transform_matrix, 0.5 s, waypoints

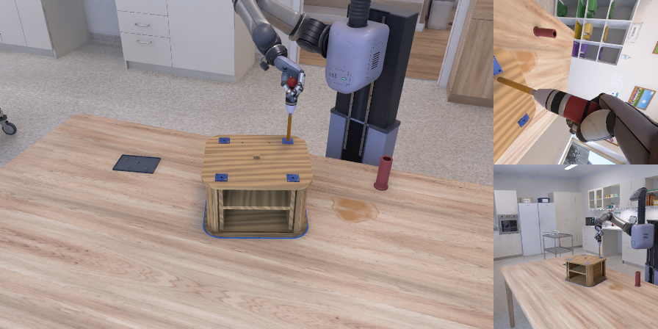R 468 62 365, 63 41 -66, -56 83 -1, 0, tips 16 43 100, 17 47 106, 4 36 99, -11 40 102. Base. Camera 1388 764 912, -60 -57 -56, -69 72 1
matrix: -0.546 -0.556 0.627 0.468 -0.373 0.831 0.412 0.062 -0.750 -0.009 -0.661 0.365; gripper: 0.000; thumb: 0.016 0.043 0.100; index: 0.017 0.047 0.106; middle: 0.004 0.036 0.099; ring: -0.011 0.040 0.102
base: 0.000 0.000 0.000

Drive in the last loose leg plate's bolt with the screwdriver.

matrix: -0.540 -0.576 0.614 0.455 -0.391 0.817 0.423 0.050 -0.745 -0.012 -0.667 0.361; thumb: 0.022 0.067 0.083; index: 0.016 0.017 0.088; ring: -0.011 0.041 0.102
